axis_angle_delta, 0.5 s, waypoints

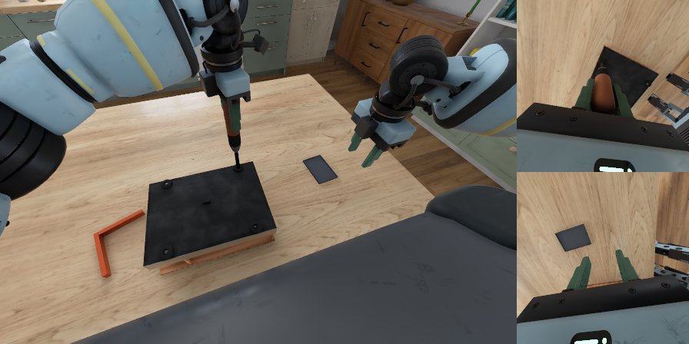R 401 -363 202, 1 -2 -100, -100 0 -1, 46. L 535 -77 278, 1 -1 -100, -99 -17 -1, 32. Base. Head -18 53. Camera 182 -23 547, 57 -19 -80, -32 -95 0

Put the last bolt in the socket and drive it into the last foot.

right position: 0.0 0.0 0.0
left position: 0.0 0.0 -0.5; rotation: -0.05 0.98 0.22 0.2; gripper: 0.0
base: 0.0 0.0 0.0
head: 0.2 0.0
